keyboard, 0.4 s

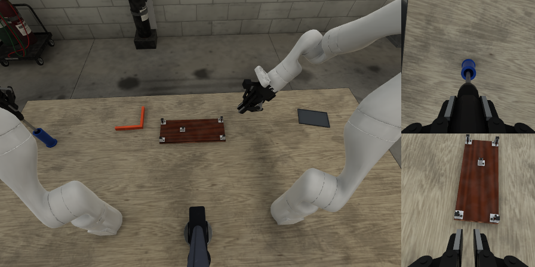R 174 622 534, -57 82 -8, -14 0 99, 13. L -703 550 476, -1 100 4, 96 0 27, 28. Camera 813, 0 84 55, 100 0 0

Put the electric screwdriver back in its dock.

L> f43 w1 x28
